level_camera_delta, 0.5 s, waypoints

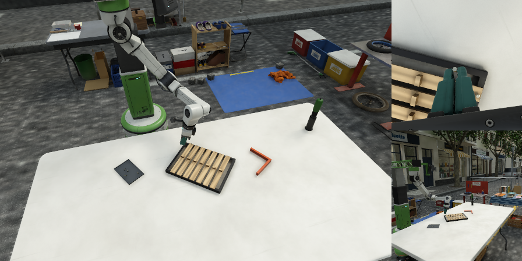R -99 958 939, -29 96 1, 3 0 100, 6. Base. Camera 1032, -2 68 73, 100 3 0

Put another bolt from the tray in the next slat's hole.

R577497520491421527494
